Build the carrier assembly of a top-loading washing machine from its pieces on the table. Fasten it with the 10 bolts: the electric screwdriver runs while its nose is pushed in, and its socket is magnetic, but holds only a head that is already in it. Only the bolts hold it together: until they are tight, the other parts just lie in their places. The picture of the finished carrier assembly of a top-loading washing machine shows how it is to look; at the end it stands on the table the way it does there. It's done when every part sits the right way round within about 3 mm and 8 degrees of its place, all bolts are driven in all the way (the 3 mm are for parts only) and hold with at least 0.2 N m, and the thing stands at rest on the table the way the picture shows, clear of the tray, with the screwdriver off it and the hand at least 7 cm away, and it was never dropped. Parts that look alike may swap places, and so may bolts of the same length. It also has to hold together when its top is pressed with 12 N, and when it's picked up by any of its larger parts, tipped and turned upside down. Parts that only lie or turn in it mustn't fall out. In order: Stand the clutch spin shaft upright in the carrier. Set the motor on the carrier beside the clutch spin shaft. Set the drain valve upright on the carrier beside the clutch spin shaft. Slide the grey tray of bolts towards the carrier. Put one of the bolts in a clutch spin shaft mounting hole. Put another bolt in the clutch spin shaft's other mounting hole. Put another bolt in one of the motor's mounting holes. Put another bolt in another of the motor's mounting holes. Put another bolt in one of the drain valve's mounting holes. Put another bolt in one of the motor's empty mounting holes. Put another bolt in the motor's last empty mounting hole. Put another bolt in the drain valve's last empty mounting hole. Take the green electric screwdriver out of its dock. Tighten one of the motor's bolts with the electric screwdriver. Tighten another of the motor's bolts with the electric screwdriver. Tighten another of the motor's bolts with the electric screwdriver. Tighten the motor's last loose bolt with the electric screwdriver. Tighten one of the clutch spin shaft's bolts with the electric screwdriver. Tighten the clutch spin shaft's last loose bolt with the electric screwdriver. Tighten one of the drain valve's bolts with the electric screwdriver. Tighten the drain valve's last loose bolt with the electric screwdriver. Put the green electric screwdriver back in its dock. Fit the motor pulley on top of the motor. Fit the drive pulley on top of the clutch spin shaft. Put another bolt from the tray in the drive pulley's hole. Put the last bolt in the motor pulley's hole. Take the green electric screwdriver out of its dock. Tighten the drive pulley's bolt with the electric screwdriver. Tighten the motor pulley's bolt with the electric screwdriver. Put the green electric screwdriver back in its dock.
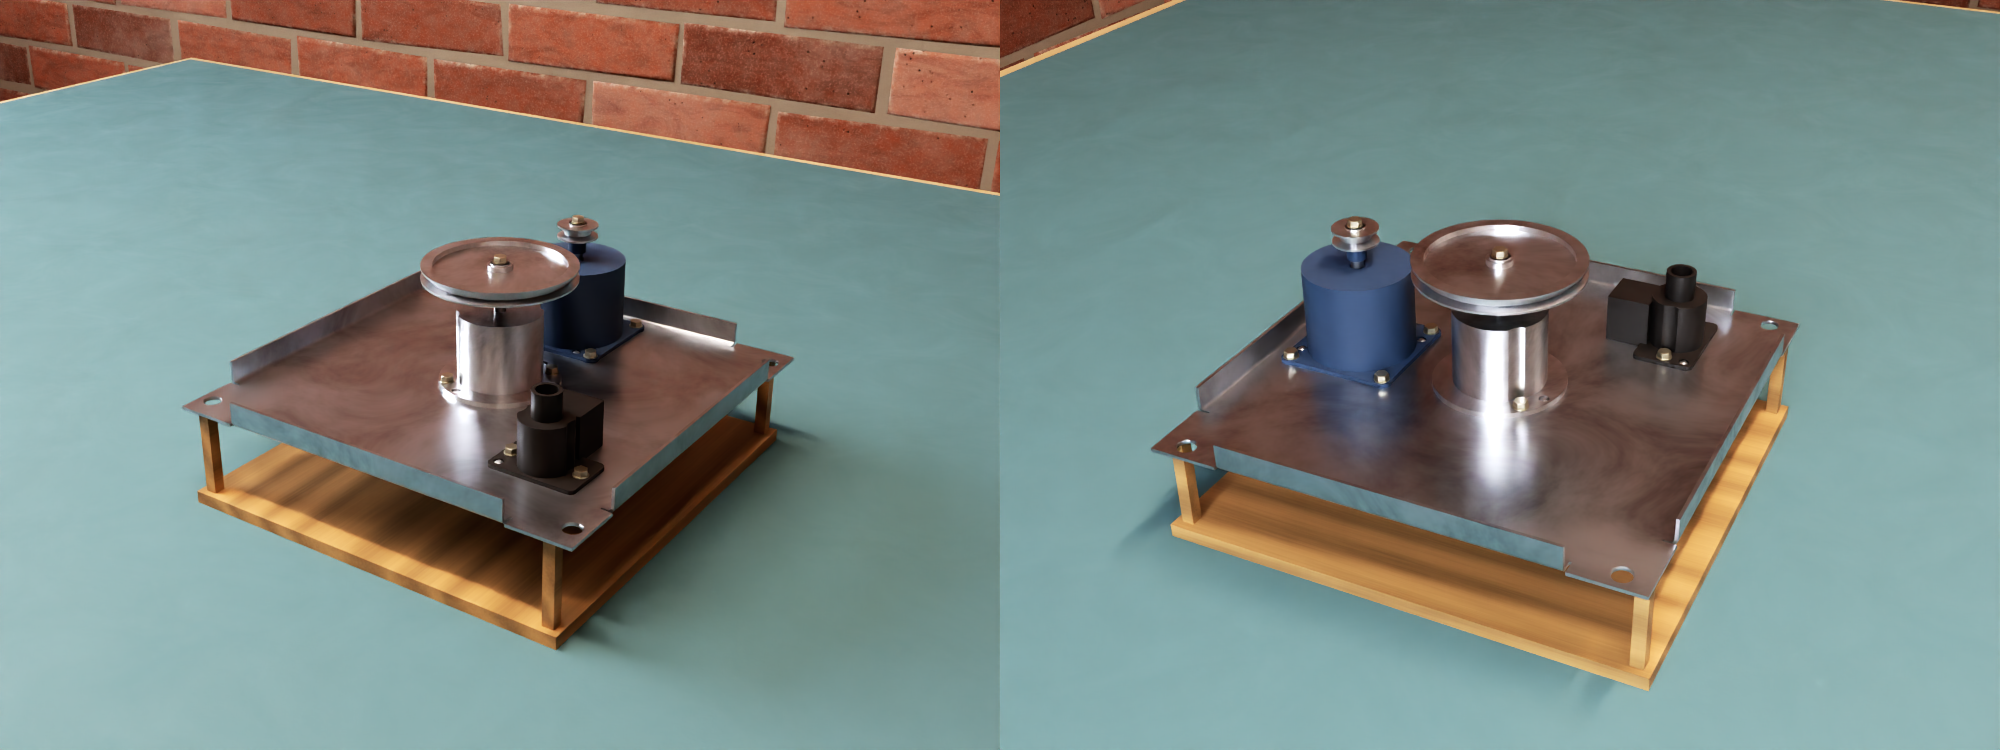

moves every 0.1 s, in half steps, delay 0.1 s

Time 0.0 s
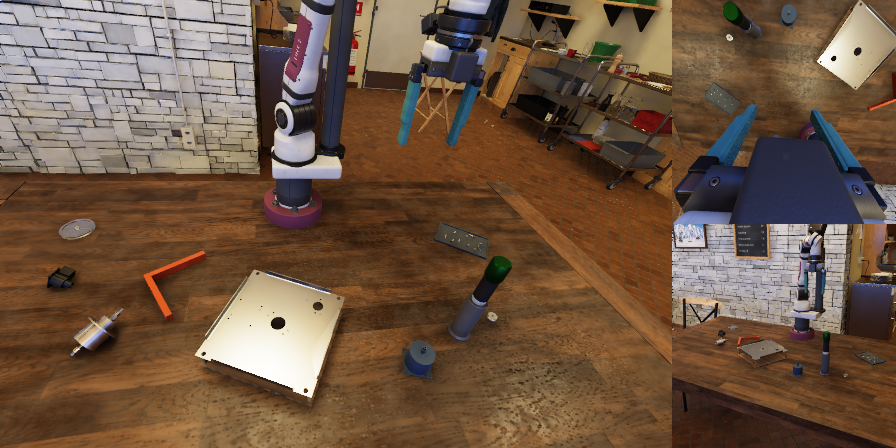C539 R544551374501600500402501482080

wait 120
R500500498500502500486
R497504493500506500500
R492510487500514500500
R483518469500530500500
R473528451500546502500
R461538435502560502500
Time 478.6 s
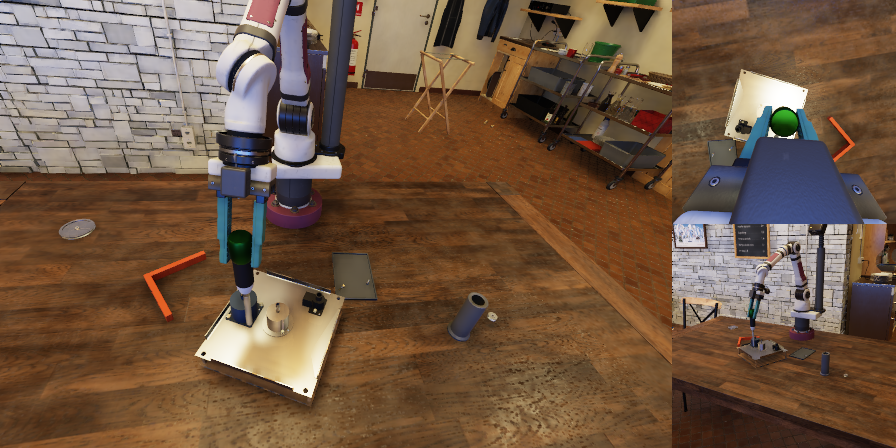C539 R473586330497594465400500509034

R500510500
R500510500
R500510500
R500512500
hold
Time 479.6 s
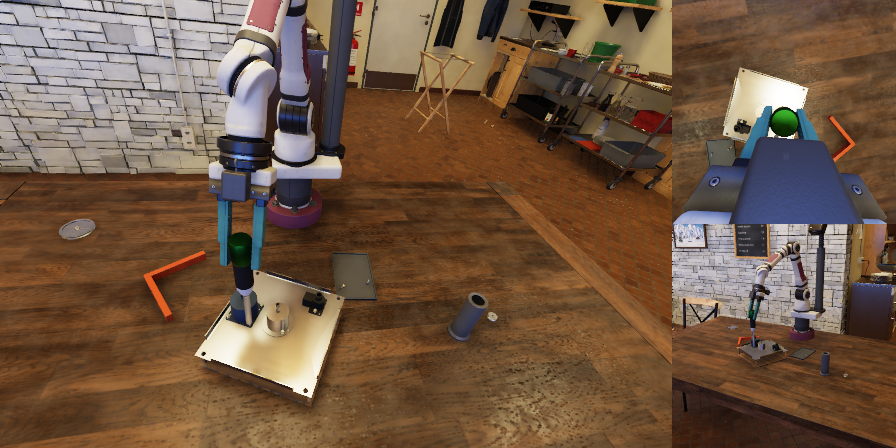C539 R473587330497594466400500508034

hold
hold
hold
hold
hold
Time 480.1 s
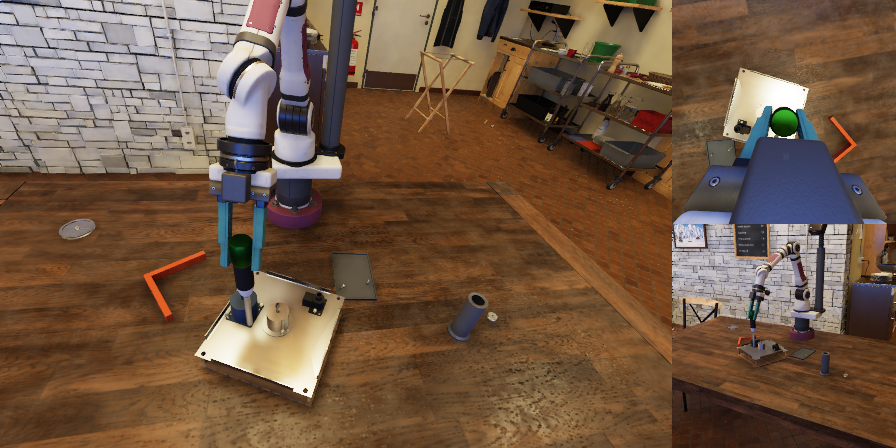C539 R473588330497594466400500508034

hold
hold
hold
hold
hold
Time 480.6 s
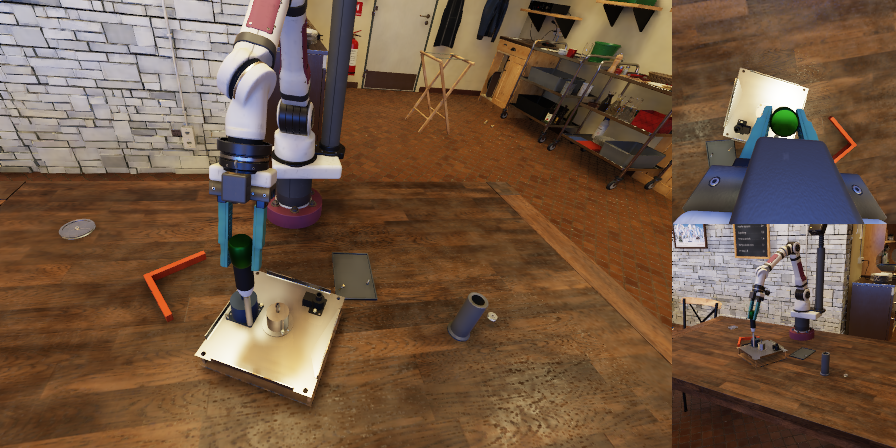C539 R473588330497594466400500508034

hold
hold
hold
R500506502
R500508502
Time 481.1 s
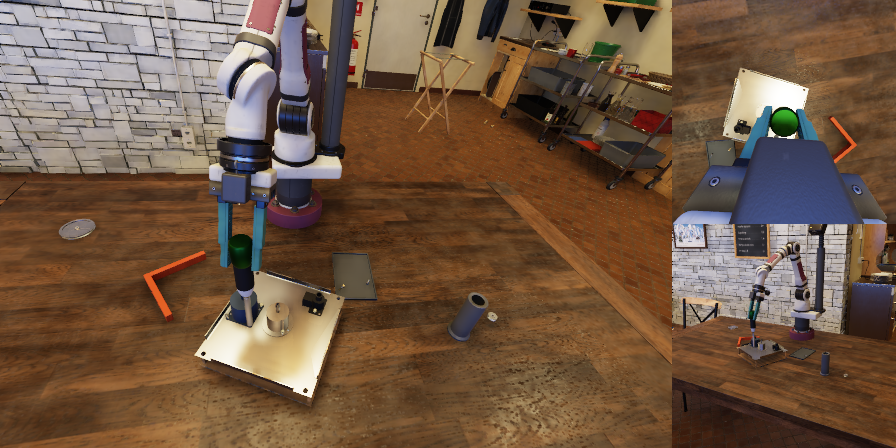C539 R473588330497594466400500508034

R500508500
hold
R500508500
hold
hold
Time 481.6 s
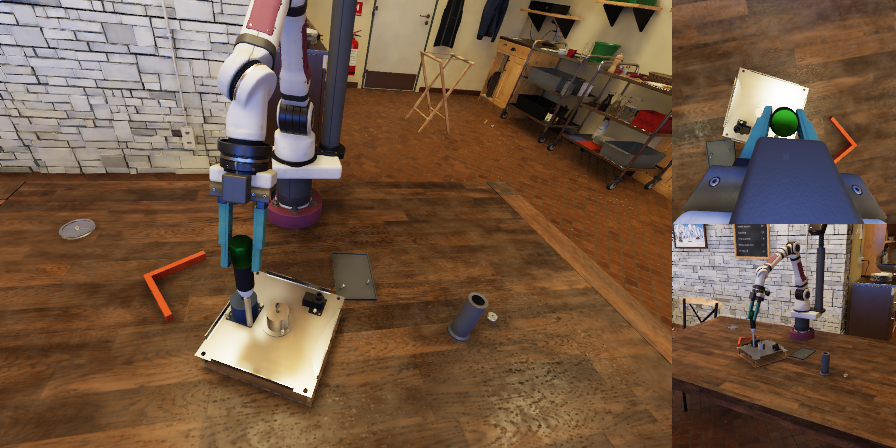C539 R473588330497594465400500508034

hold
R500506498
hold
R500508500
hold
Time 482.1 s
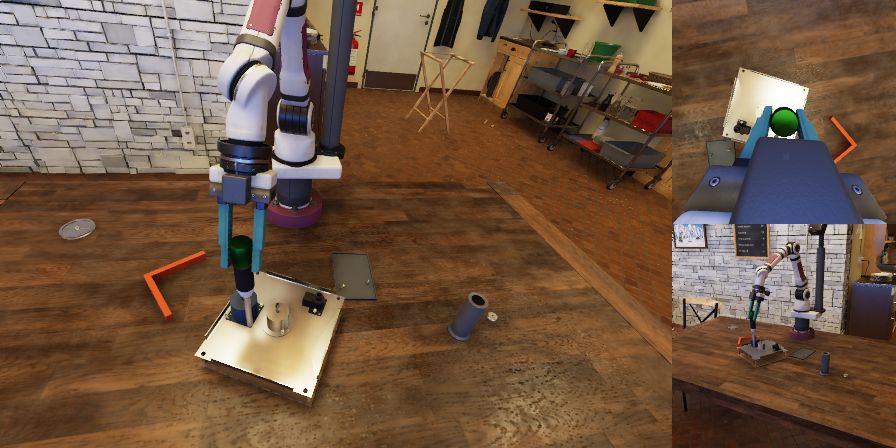C539 R473588330497594466400500508034

hold
hold
hold
hold
R500508500
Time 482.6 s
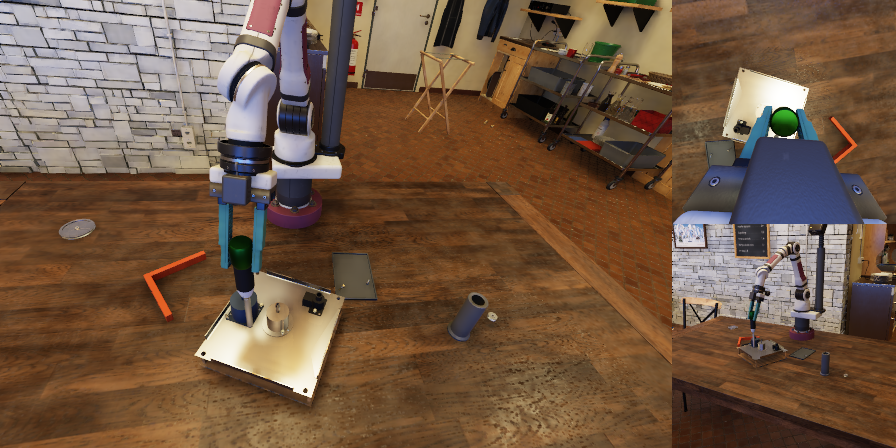C539 R473588330497594466400500508034

hold
hold
hold
hold
R500508500
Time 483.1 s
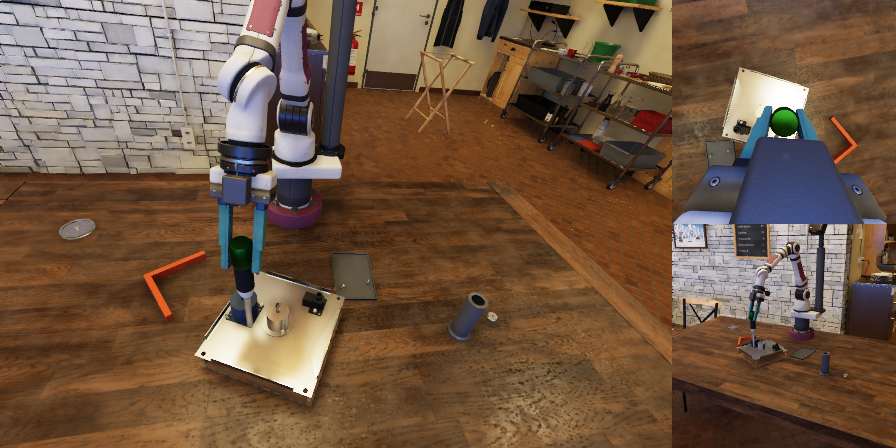C539 R473589330497594466400500508034

hold
hold
hold
hold
hold
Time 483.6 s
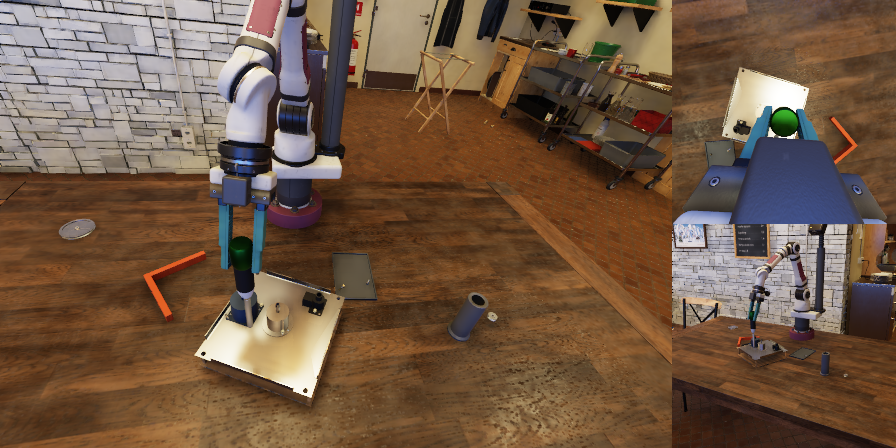C539 R473589330497594465400500508034

hold
hold
hold
hold
hold
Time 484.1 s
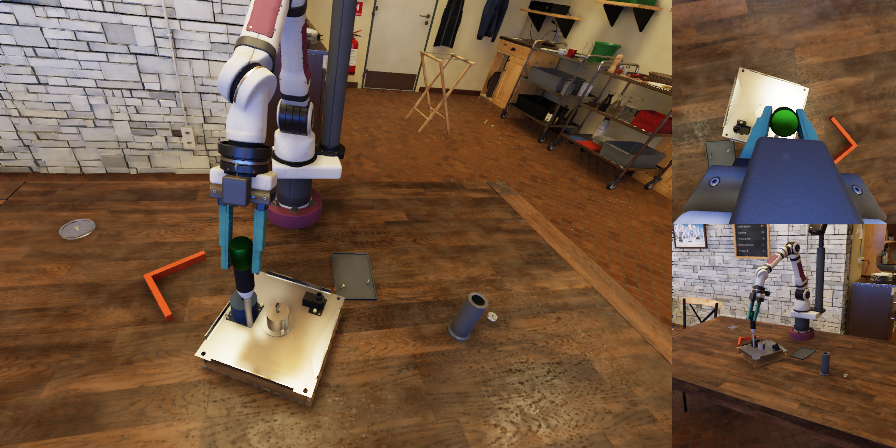C539 R473589330497594465400500508034

hold
hold
hold
hold
R500502500
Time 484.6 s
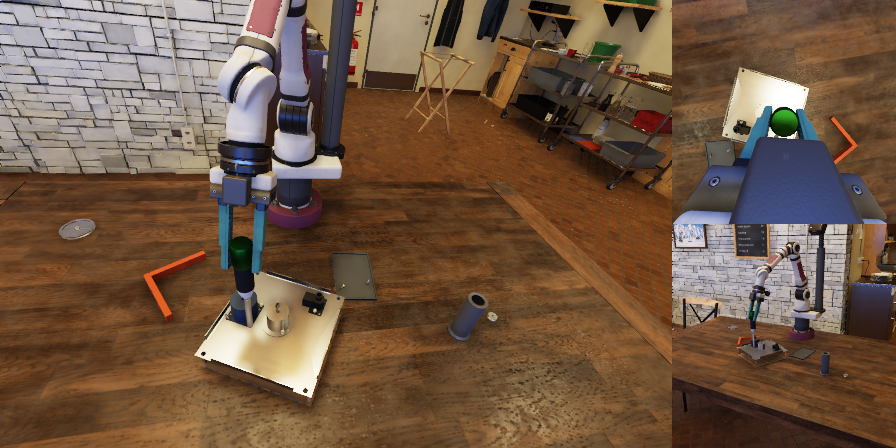C539 R473589330497594466400500508034

R500496500
R500492500
R500488498
R500486498
R500490500
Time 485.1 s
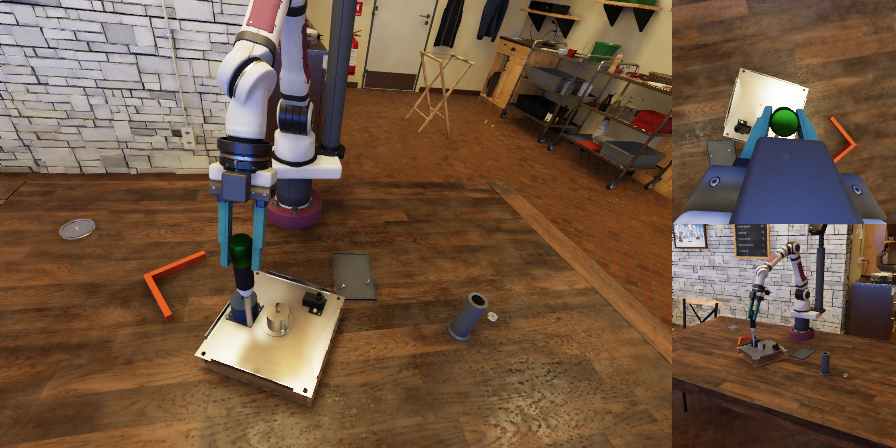C539 R473587330497594466400500509034

hold
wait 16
R500496500
R500490500
R498476500496500501500
R496454499492500501500
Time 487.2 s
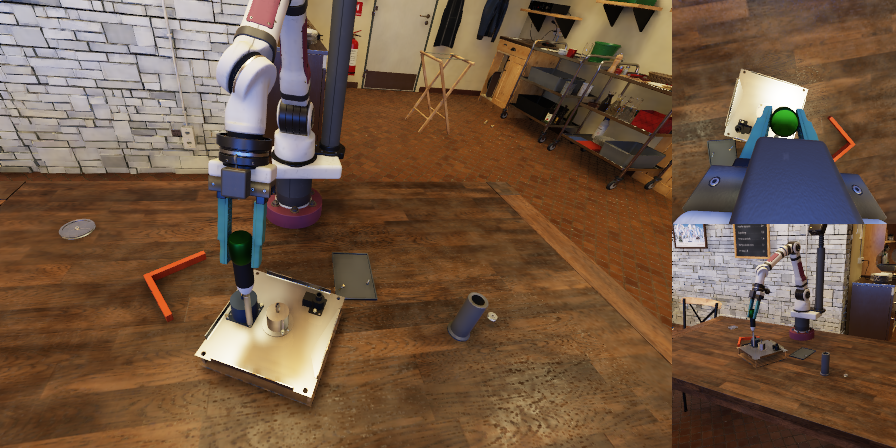C539 R473585330497594465400500509034

R490434500488502500500
R479420503484506502500
R469430505486508502500
R461464506494510501500
R460508508502510500500
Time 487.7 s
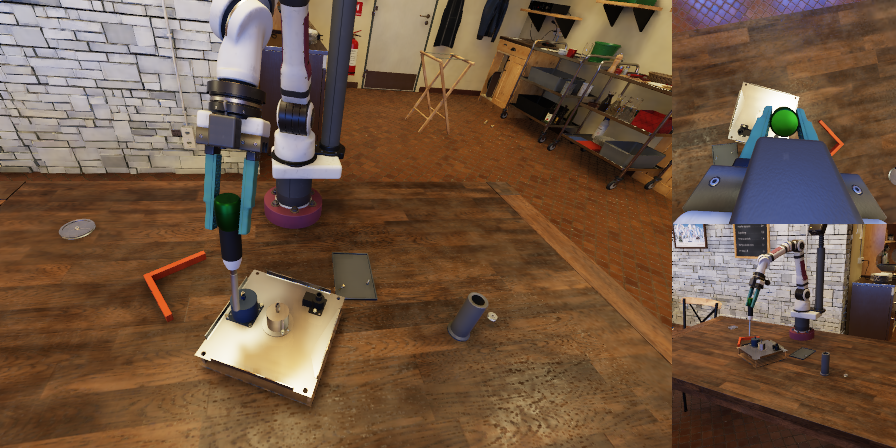C539 R468568331495589455401500513034

R467548507512508500500
R479568507516506498500
R489566508514504498500
R497548508508502499500
R499526506504502499500
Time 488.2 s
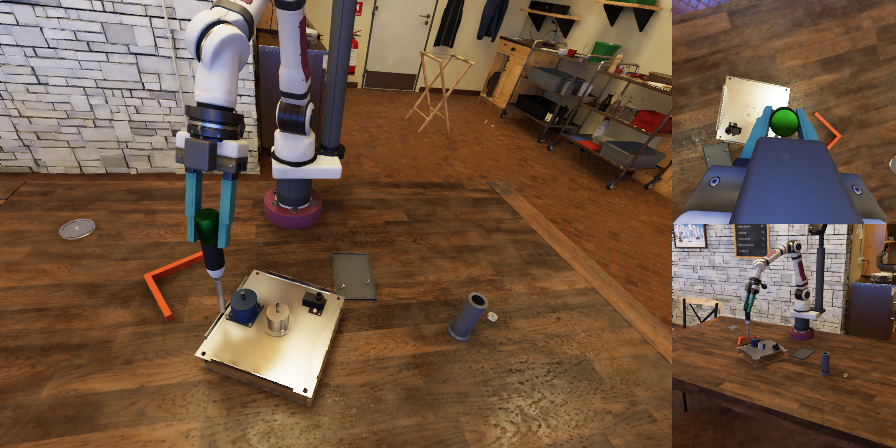C539 R461582333493593465402500518034

R502510502
R500502500
hold
hold
hold
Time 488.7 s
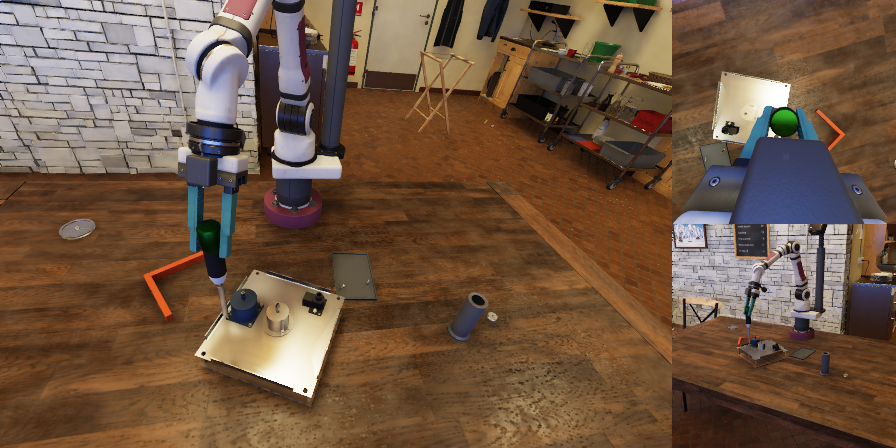C539 R461584333493594466402500519034

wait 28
R502500502
R504504503
R506508503
R504510503
R502510502
R500510502
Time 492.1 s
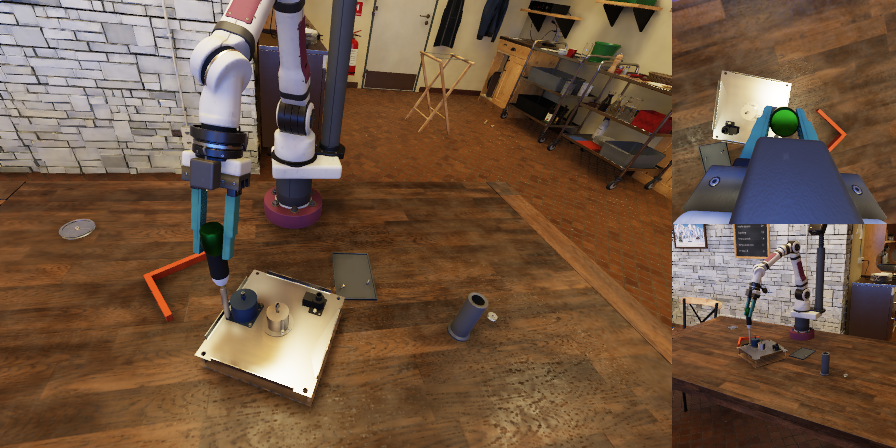C539 R462586333493594466402500519034

R502510500
R500510500
R500510500
R500510500
hold
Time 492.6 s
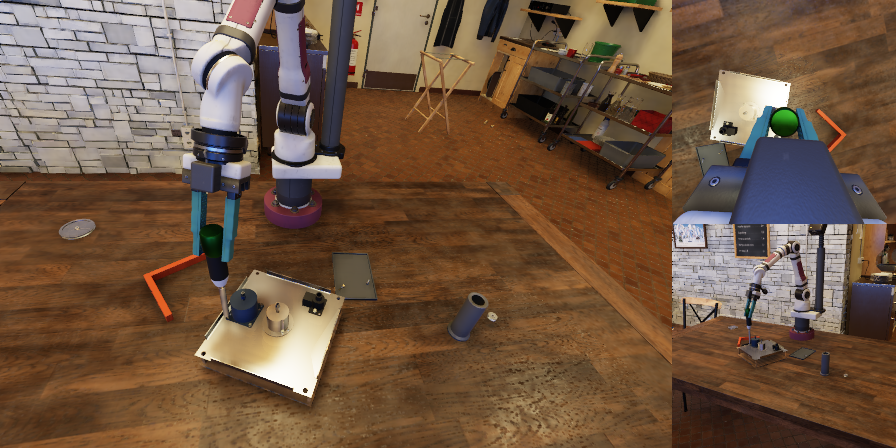C539 R462587333493593465402499519034

R502510500
hold
hold
hold
hold
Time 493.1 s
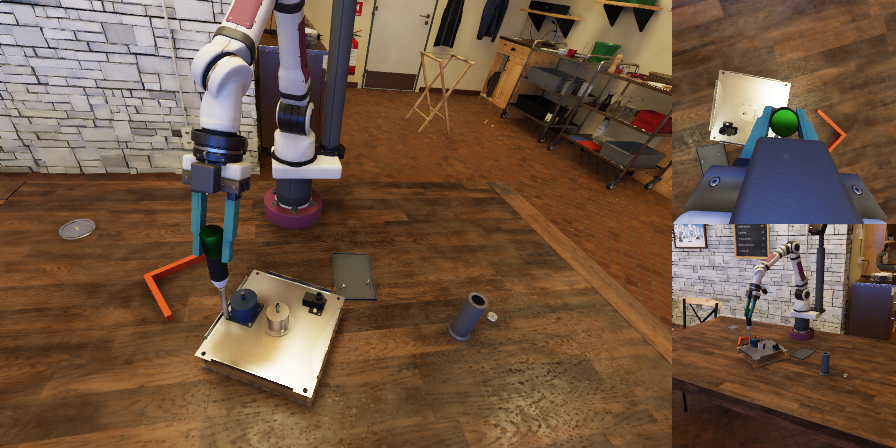C539 R462587333493594465402499519034

hold
hold
hold
hold
hold
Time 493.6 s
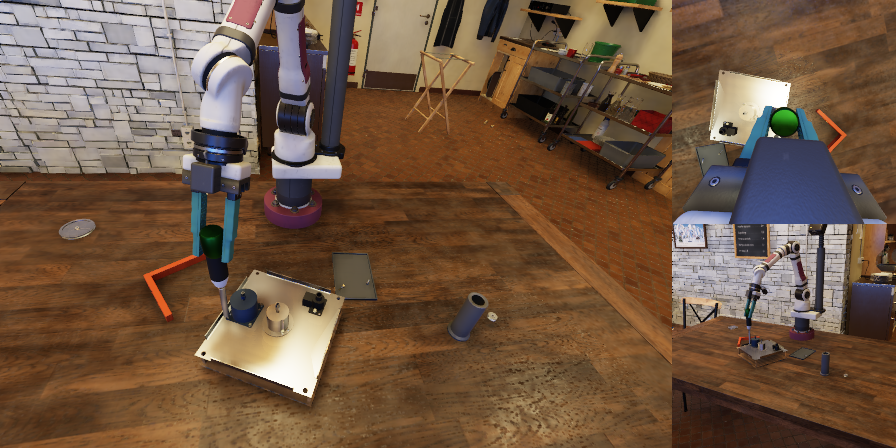C539 R462587333493594465402499519034

hold
hold
hold
hold
hold
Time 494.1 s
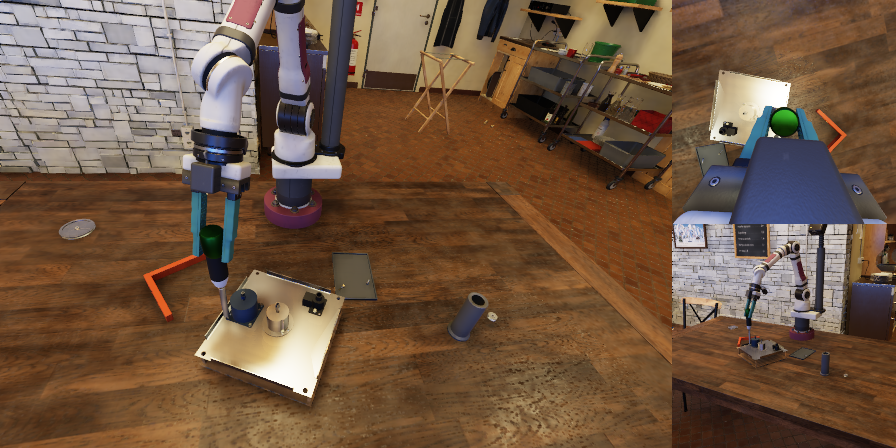C539 R462587333493594465402499519034

hold
hold
hold
hold
hold
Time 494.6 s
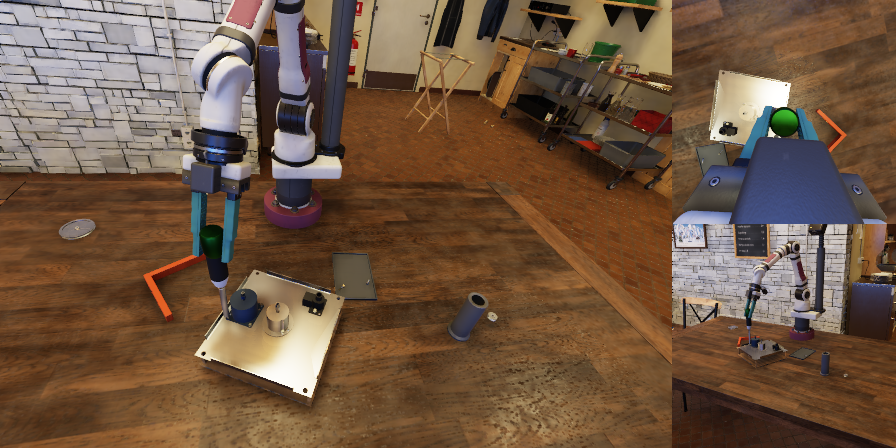C539 R462587333493594465402499519034

hold
hold
hold
hold
hold
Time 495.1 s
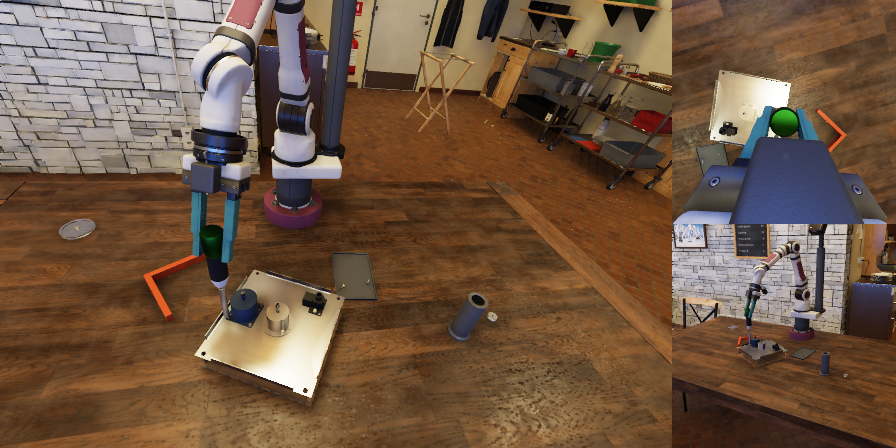C539 R462587333493594465402499519034

hold
hold
hold
hold
hold
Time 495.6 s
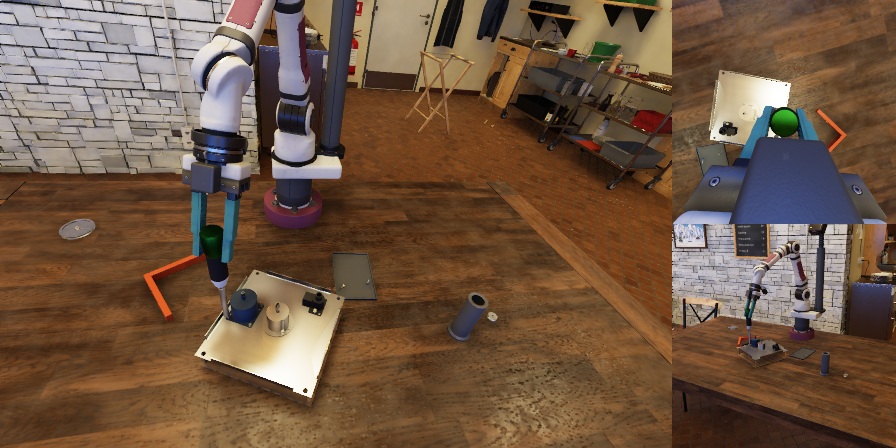C539 R462587333493594465402499519034

hold
R502506500
R500502502
R497502504
hold
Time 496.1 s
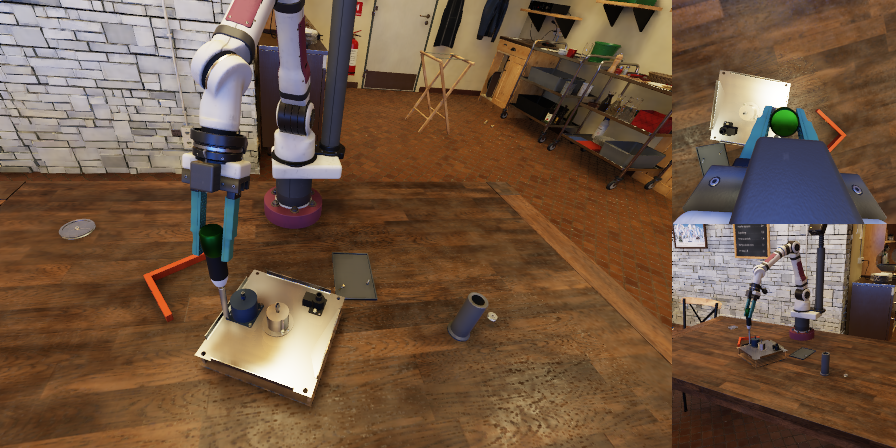C539 R462587334493593465402500519034

R496506499
hold
R498506498
R501506496
R503506494
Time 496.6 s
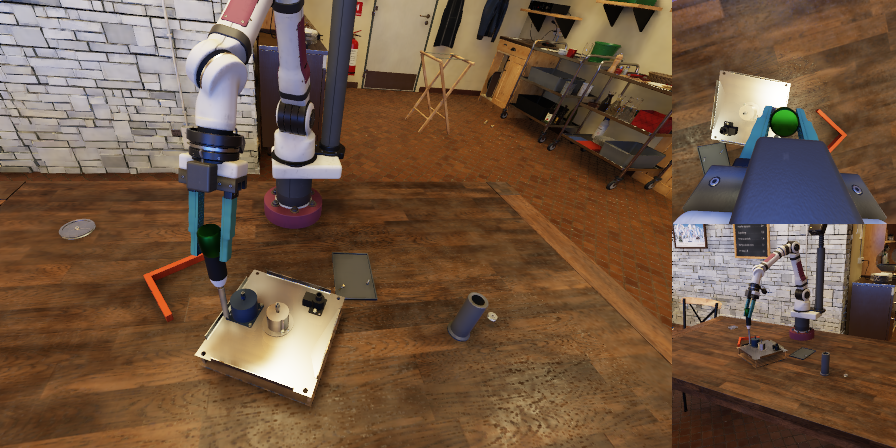C539 R461587333494594466402500519034

R503506494
R505506497
R507506497
R504504501
R506504503
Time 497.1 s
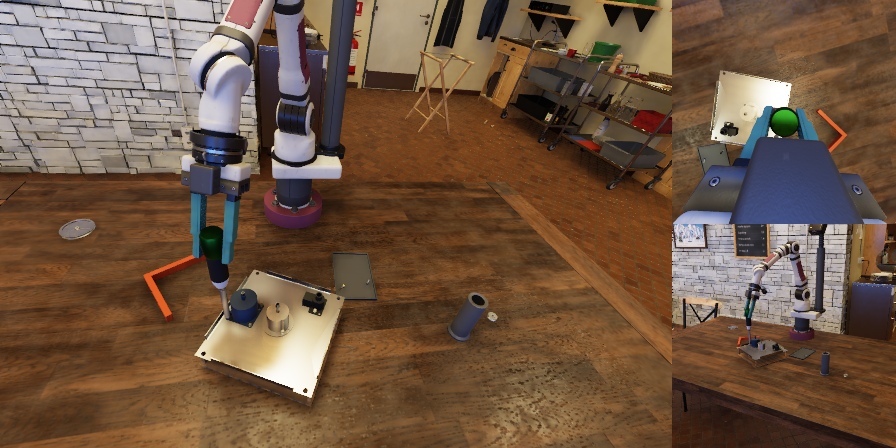C539 R462587333493594466402499519034

R506504503
R505504505
R503504507
hold
R501504506
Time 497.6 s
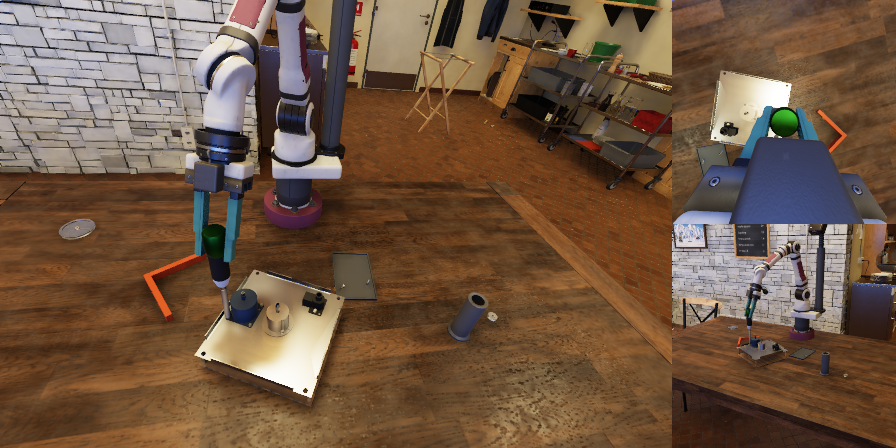C539 R463587333492593464402499519034

R499504506
R497506504
R495506503
R495506503
R494506501
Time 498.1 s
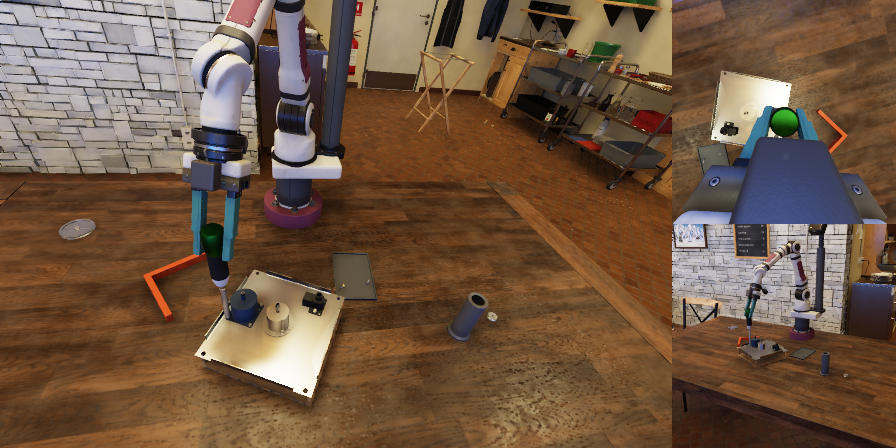C539 R462587334494593464402501519034

hold
R496506499
R498504498
R498504498
R502506500
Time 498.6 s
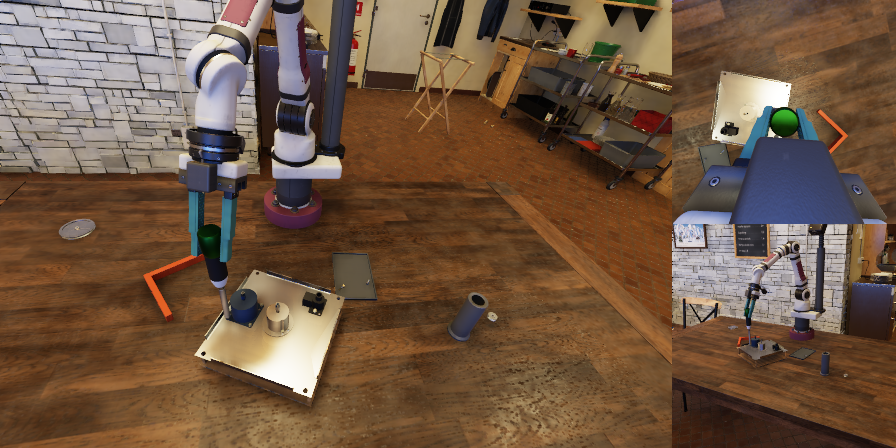C539 R461587333494594465402501519034

R504506503
R504506503
R502508500
R500508500
hold
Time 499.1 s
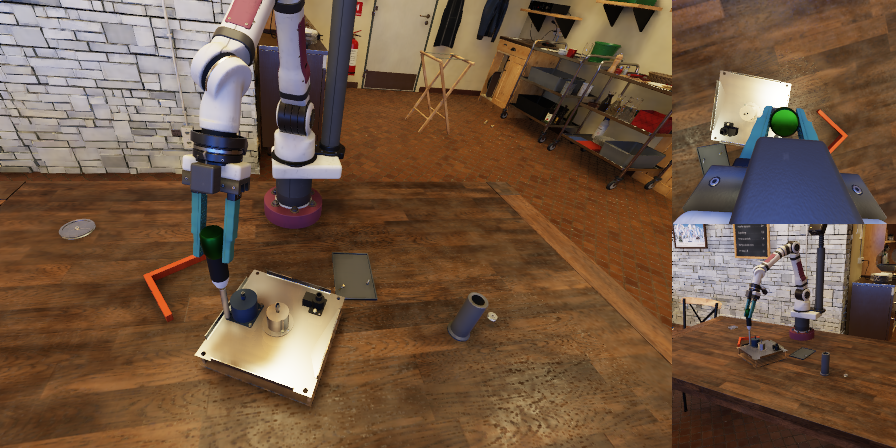C539 R462587333493593465402500519034

R500508502
R500508502502500500500
hold
hold
hold
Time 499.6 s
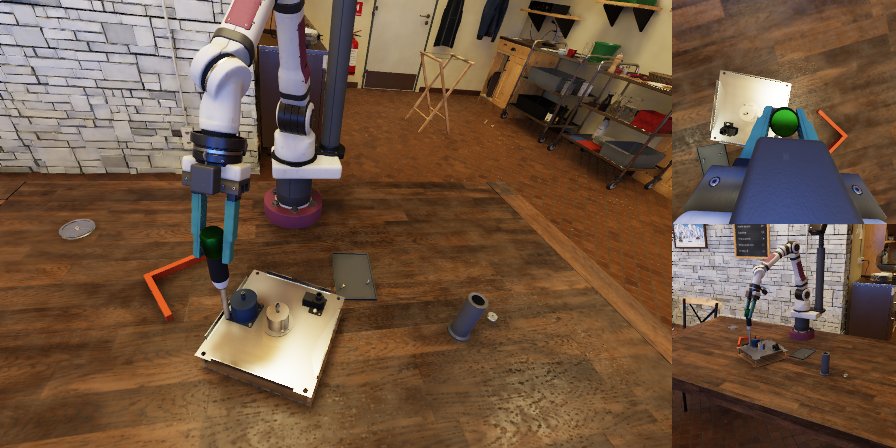C539 R462588333493593465402500519034

hold
hold
hold
hold
hold
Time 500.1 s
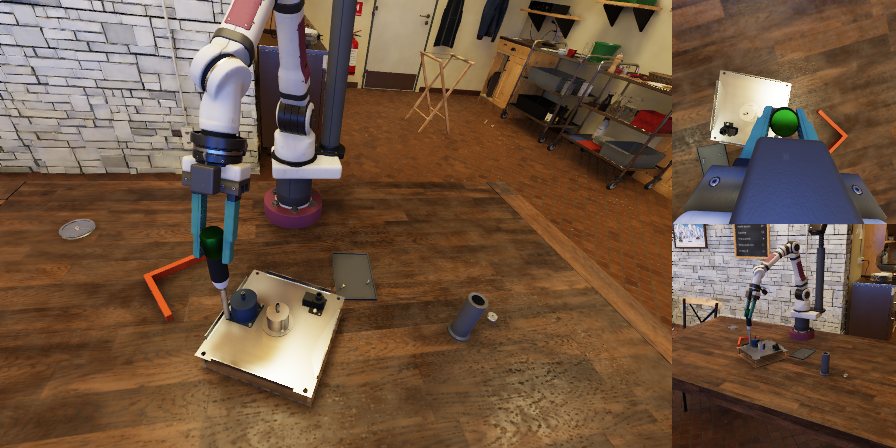C539 R462588333493593465402500519034

hold
hold
hold
hold
hold
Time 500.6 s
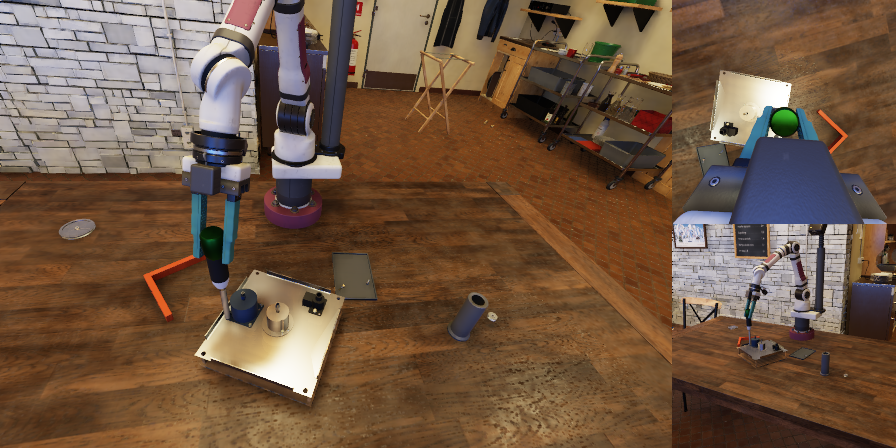C539 R462588333493594465402500519034

hold
hold
R500506502
hold
hold
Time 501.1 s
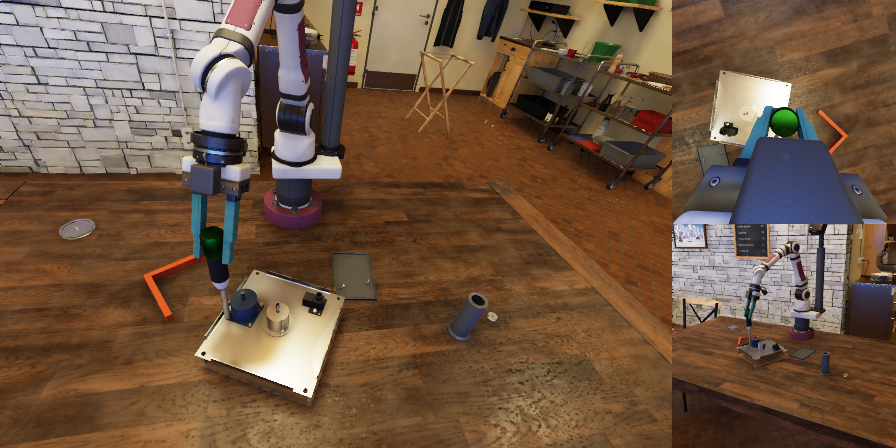C539 R462588333493593465402500519034

R502506502
R502508502
R500508502
hold
hold
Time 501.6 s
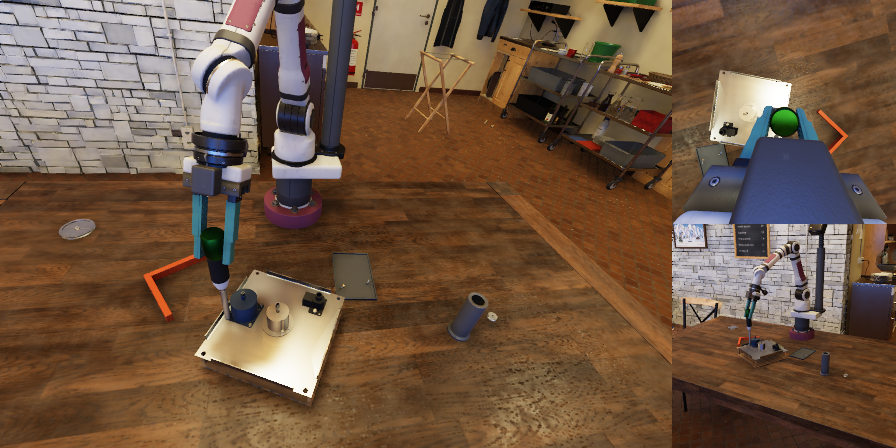C539 R462588333493593465402500519034

hold
hold
R499508504
hold
R500506502
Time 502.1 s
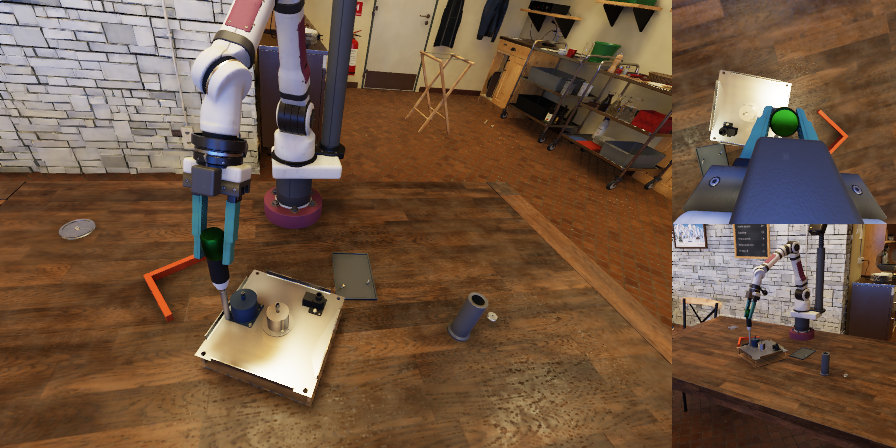C539 R462588333493593465402500519034

hold
hold
R500508502
hold
hold
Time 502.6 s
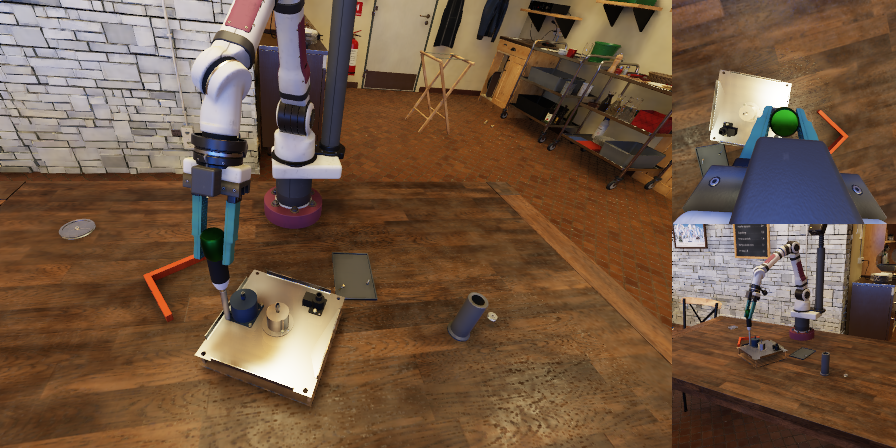C539 R462588333493593465402500519034

hold
R500508502
hold
R500508502
hold
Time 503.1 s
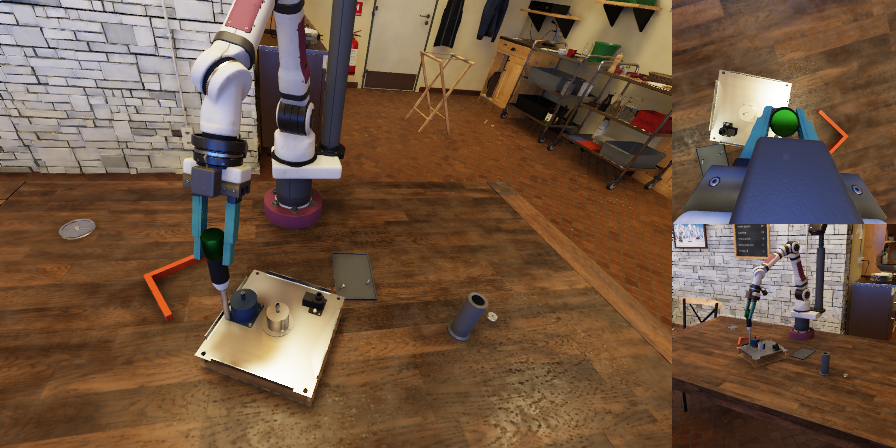C539 R462589333493593465402500519034

hold
hold
hold
hold
hold
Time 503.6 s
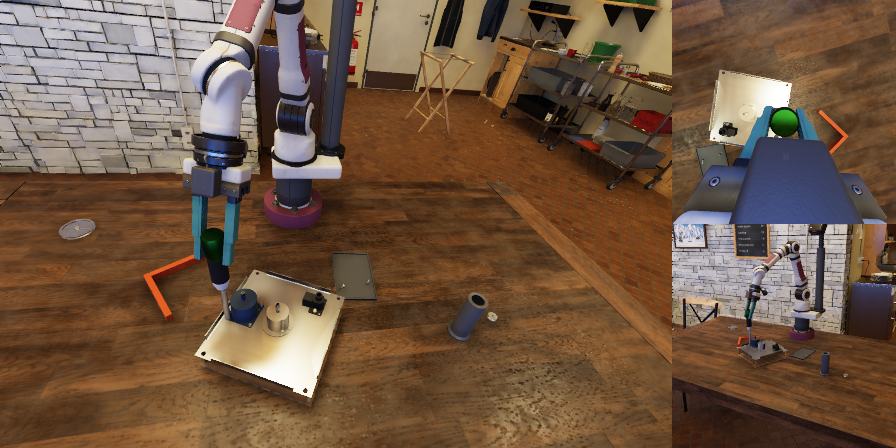C539 R462589333493593465402500519034

hold
hold
hold
hold
hold
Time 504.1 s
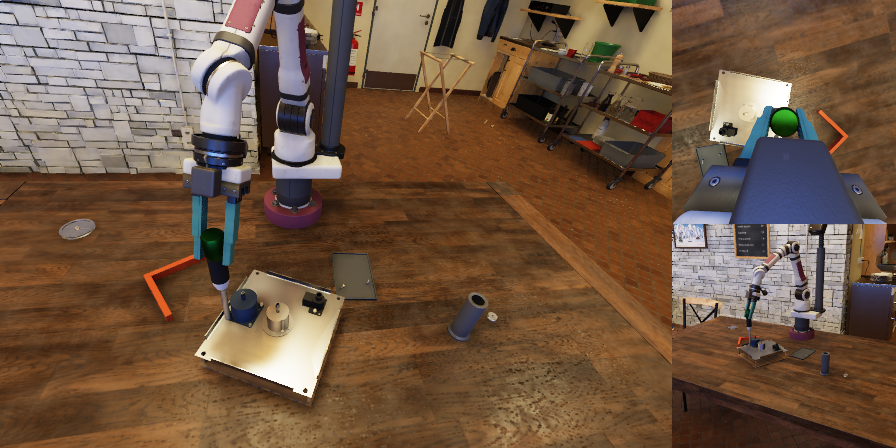C539 R462589333493593465402500519034

hold
hold
R500504502
R500498502
R500492502
